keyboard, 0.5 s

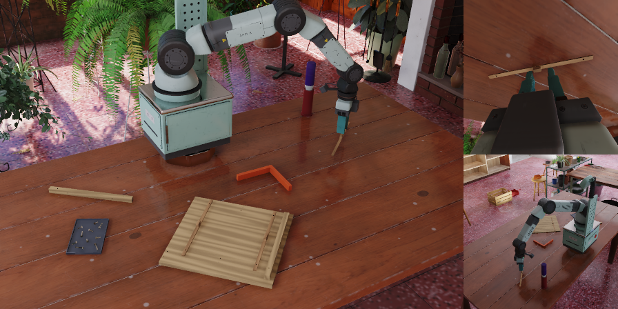R 418 1017 1794, 0 100 -1, -40 0 -92, 30. Camera 1068, 1 54 84, 100 -2 0

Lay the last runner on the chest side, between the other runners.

> d3 f2 w6 q1
